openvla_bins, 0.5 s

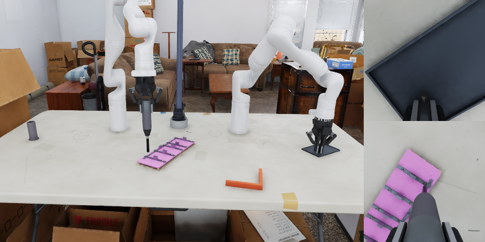R -144 -57 1204, 0 94 34, -100 2 -5, 38. L 619 121 1337, 0 94 33, 100 3 -8, 9. Camera 585, 0 -94 -33

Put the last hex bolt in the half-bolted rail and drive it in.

128 128 128 128 128 128 85 127 132 130 128 128 128 18
